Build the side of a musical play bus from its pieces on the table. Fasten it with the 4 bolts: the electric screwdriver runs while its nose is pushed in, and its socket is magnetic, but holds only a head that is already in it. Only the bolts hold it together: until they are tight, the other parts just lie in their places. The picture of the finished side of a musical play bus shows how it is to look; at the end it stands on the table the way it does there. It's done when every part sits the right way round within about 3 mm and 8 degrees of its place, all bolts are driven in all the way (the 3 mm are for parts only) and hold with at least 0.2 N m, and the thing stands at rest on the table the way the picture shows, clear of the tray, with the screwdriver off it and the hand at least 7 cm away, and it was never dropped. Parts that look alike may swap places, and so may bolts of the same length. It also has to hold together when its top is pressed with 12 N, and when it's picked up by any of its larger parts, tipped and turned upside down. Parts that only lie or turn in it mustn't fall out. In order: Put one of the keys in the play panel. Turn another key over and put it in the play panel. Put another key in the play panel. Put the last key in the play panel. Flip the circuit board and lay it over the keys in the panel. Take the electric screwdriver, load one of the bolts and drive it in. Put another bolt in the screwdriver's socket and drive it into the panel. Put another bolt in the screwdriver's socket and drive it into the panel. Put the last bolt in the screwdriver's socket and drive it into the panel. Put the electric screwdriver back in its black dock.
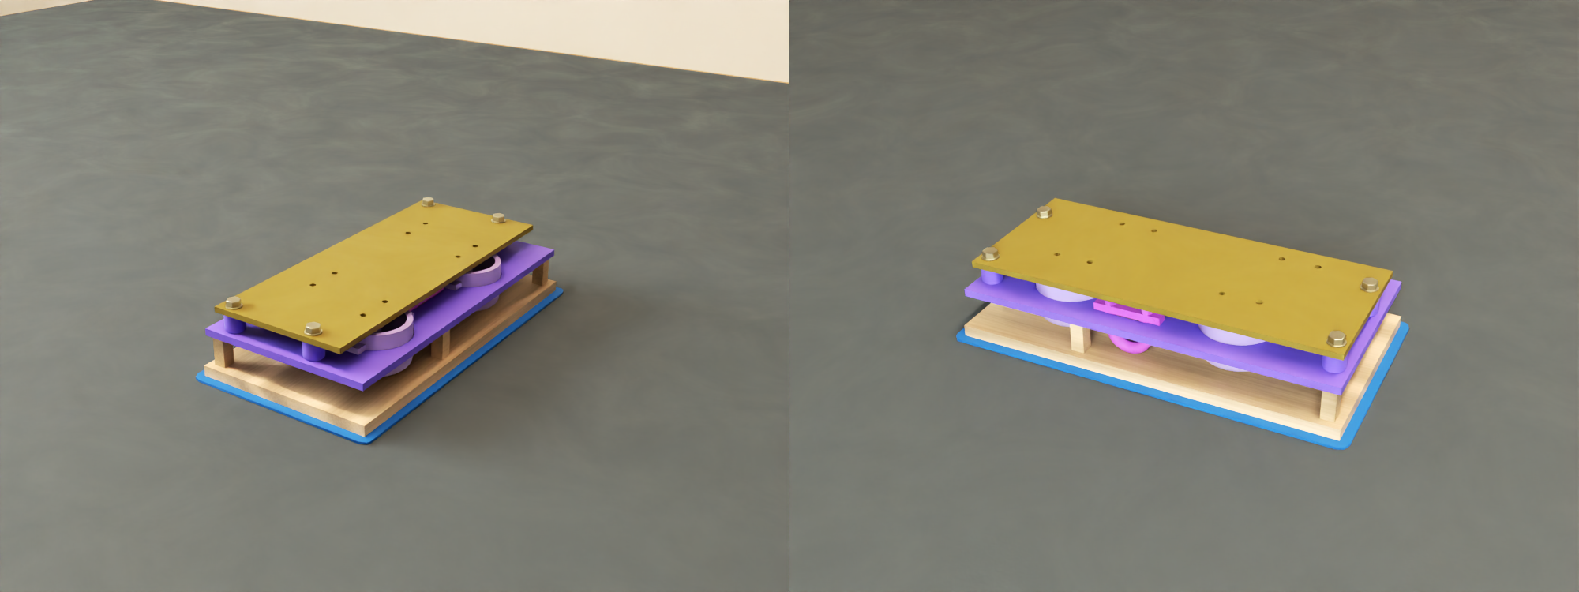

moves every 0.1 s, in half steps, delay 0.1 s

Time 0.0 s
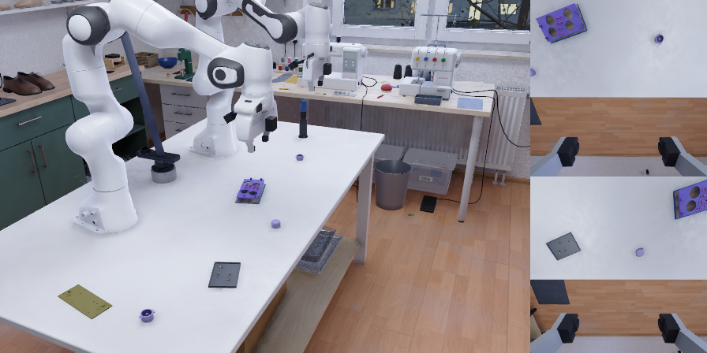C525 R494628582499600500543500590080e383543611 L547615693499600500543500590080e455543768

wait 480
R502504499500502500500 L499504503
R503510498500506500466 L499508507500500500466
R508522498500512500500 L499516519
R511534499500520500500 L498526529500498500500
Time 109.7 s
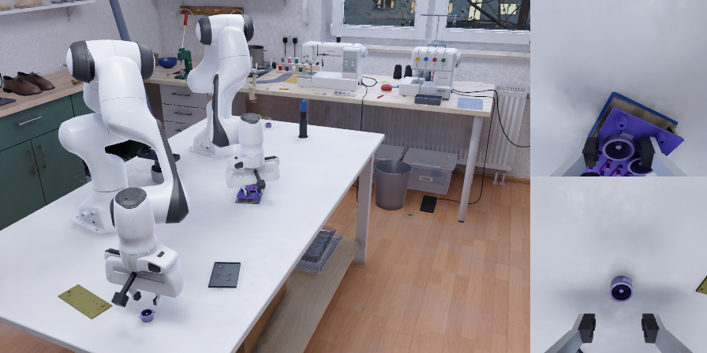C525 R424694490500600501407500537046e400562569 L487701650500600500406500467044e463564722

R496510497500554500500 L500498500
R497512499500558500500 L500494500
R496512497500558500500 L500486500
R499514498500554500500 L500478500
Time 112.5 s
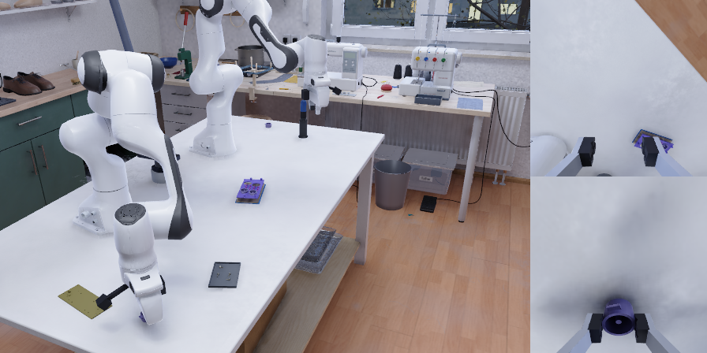C525 R423704489500600501453499588030e407569566 L550645723500600500529500404046e457542776

L527484599500450500500
L519490601500450500500
L512496603502450499500
L506498606502448499500
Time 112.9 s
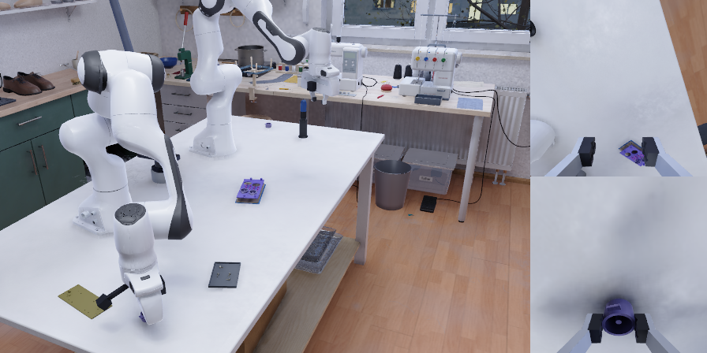C525 R423704489500600501453499588030e407569566 L556642744499600499562500422046e454542783

L503500608500448500500
L501500609500448500500
L497504607501448502500
L494506604503448501500
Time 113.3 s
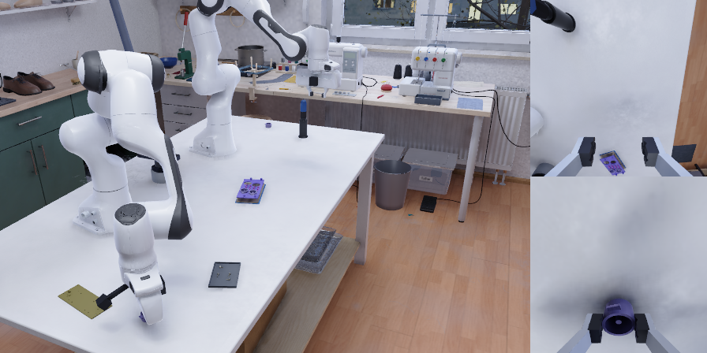C525 R423704489500600501453500588030e407569566 L556642767500600499587500451046e449543788

L490512602502448499500
L484516596502450499500
L476520593500450500500
L470524594500450500500
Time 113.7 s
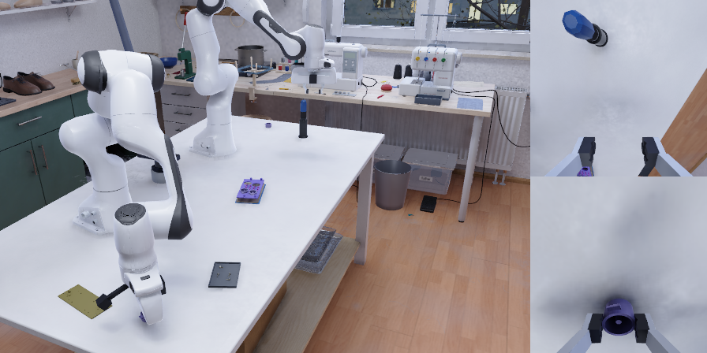C525 R423704489500600501453500588030e407569566 L553645788500600499599500487046e445543790

L462530596500448500500
L458534597503448501500
L455536596503446501500
L456538593501446502500
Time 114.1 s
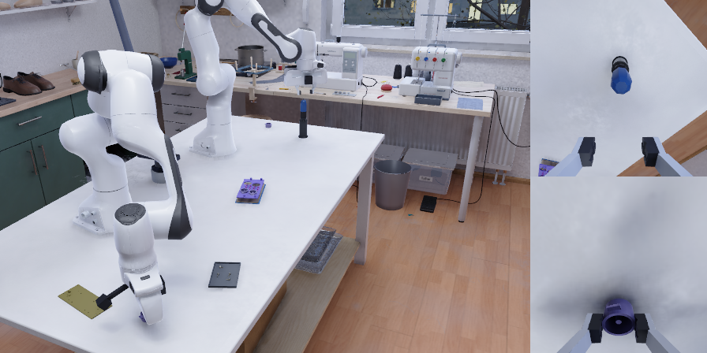C525 R423704489500600501453500588030e407569566 L545651808500600499597500526046e442543791

L453542588500448500500
L449546581502450499500
L443552575503450501500
L440556570501452502500
